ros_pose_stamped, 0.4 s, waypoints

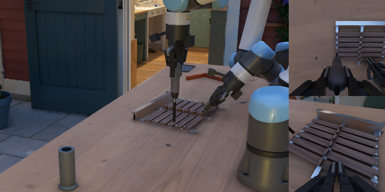R 308 1 38, 62 17 -76, 26 -97 -1, 6. L 386 179 205, 0 1 -100, -14 -99 -1, 34. Camera 13 1418 513, 35 -89 -29, -93 -37 1
right_pose: {position: {x: 0.3078, y: 0.0009, z: 0.0384}, orientation: {x: -0.931, y: -0.121, z: -0.341, w: 0.049}}
right_gripper: {position: 0.0061}
left_pose: {position: {x: 0.3856, y: 0.1792, z: 0.2046}, orientation: {x: -0.997, y: 0.072, z: 0.000, w: 0.004}}
left_gripper: {position: 0.0337}

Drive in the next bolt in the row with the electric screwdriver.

right_pose: {position: {x: 0.3080, y: 0.0008, z: 0.0325}, orientation: {x: -0.933, y: -0.122, z: -0.336, w: 0.050}}
right_gripper: {position: 0.0080}
left_pose: {position: {x: 0.3856, y: 0.1792, z: 0.2054}, orientation: {x: -0.997, y: 0.072, z: 0.000, w: 0.004}}
left_gripper: {position: 0.0240}
